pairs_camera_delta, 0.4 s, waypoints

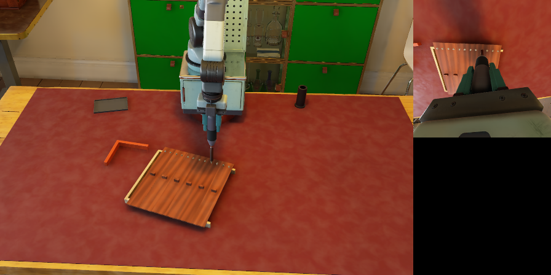R 19 -38 1494, 0 77 64, 99 9 -10, 34. Camera 1129, -1 -77 -64

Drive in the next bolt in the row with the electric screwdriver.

position x=-2 y=+5 z=+7 rotation rx=-0.7 ry=+0.3 rz=-0.4 grip=-33
